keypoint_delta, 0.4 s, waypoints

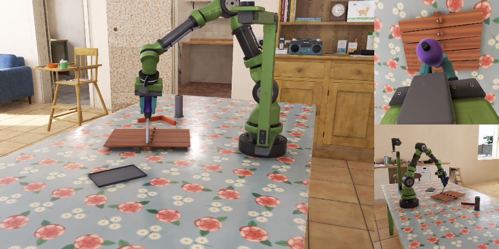R -142 290 1258, -9 93 36, 99 6 10, 30. Camera 426, 0 27 96, 100 0 0

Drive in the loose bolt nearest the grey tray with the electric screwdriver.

R495482506530498513470494507
